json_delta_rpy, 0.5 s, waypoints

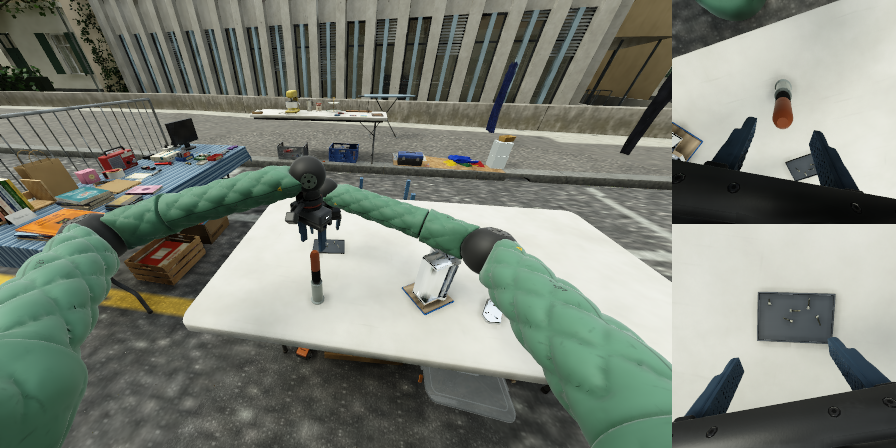R 899 169 139, 25 9 -96, 36 -93 0, 96. L 653 156 267, 1 0 -100, 50 87 0, 61. Base. Camera 154 16 681, 82 12 -56, 14 -99 0

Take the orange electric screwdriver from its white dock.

{"right": {"position": {"x": -0.1, "y": -0.1, "z": 0.3}, "rotation": {"roll": 0.0, "pitch": -0.1, "yaw": 0.1}}, "left": {"position": {"x": 1.5, "y": 0.1, "z": -21.0}}, "base": {"forward": 0.0, "left": 0.6, "turn_left": 0.0}}
